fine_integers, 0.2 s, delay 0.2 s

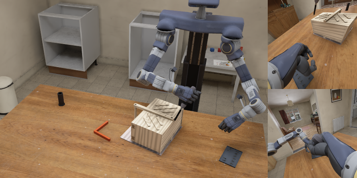R 454 71 330, -48 71 -52, 70 67 27, 0, tips 35 64 103, 20 37 68, 6 36 68, -9 33 63, -22 31 61. L 455 241 142, -28 -31 -91, -71 70 -2, 4, tips 18 -33 106, 18 -61 108, 7 -44 74, -10 -41 67, -21 -39 59. Base. Camera 1864 79 1230, -81 -23 -53, -28 96 2
45438,7055,33015,-7159,-20987,-7511,0,3514,6363,10282,1996,3746,6801,604,3612,6793,-923,3254,6342,-2212,3081,6065,45508,24051,14220,10541,-25307,2498,394,1767,-3341,10609,1816,-6096,10819,659,-4373,7437,-985,-4059,6652,-2119,-3920,5943,0,0,0

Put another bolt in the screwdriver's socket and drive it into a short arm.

50084,1812,36267,-9416,-17716,-9736,0,3409,6435,10223,2087,4546,5906,505,4417,5898,-1007,4272,5257,-2296,4099,4589,45687,24095,10844,10550,-25273,2375,390,1772,-3348,10609,1816,-6090,10811,657,-4381,7454,-988,-4067,6655,-2096,-3912,5944,2,-4,1
